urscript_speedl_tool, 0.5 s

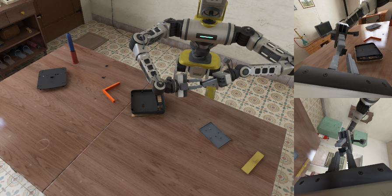R 270 719 839, 98 4 21, -7 -87 49, 21. L 295 730 848, -94 22 -24, -10 50 86, 23. Base. Camera 1748, 1 70 71, 100 -1 0

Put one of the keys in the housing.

speedl(in_tool([-0.012, 0.021, 0.000, 0.00, 0.00, 0.00]), a=5) # right
rq_move(212) # right
speedl(in_tool([0.000, 0.000, -0.058, 0.00, 0.00, 0.00]), a=5) # left
rq_move(202) # left
set_base([0.000, 0.000, 0.000])
